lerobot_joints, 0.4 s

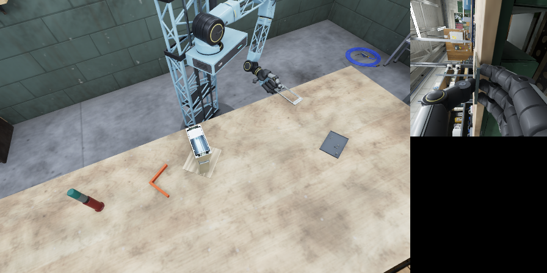R joints -80 81 -8 127 -90 76 28, 442 223 3, 95 -30 -7, -6 2 -100, 0, tips 0 -13 175, 30 9 178, 0 8 178, -30 7 178. Torso joints 527. Base. Camera 770 -830 970, -42 39 -82, 78 62 -10
{"j1.pos": -80.1, "j2.pos": 80.8, "j3.pos": -8.5, "j4.pos": 127.1, "j5.pos": -90.0, "j6.pos": 76.3, "j7.pos": 27.6, "grip.pos": 0, "thumb_x.pos": 0.0, "thumb_y.pos": -13.1, "thumb_z.pos": 174.9, "index_x.pos": 30.3, "index_y.pos": 9.0, "index_z.pos": 177.5, "middle_x.pos": 0.0, "middle_y.pos": 7.9, "middle_z.pos": 177.6, "ring_x.pos": -30.3, "ring_y.pos": 7.4, "ring_z.pos": 177.7, "t1.pos": 527.5, "forward.pos": 0.0, "left.pos": 0.0, "turn_left.pos": 0.0}

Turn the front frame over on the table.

{"j1.pos": -80.5, "j2.pos": 78.2, "j3.pos": -8.8, "j4.pos": 129.5, "j5.pos": -90.3, "j6.pos": 76.2, "j7.pos": 22.2, "grip.pos": 0, "thumb_x.pos": 0.0, "thumb_y.pos": -2.8, "thumb_z.pos": 170.1, "index_x.pos": 30.3, "index_y.pos": 3.3, "index_z.pos": 174.9, "middle_x.pos": 0.0, "middle_y.pos": 2.2, "middle_z.pos": 175.5, "ring_x.pos": -30.3, "ring_y.pos": 1.1, "ring_z.pos": 175.4, "t1.pos": 527.5, "forward.pos": 0.0, "left.pos": 0.0, "turn_left.pos": 0.0}
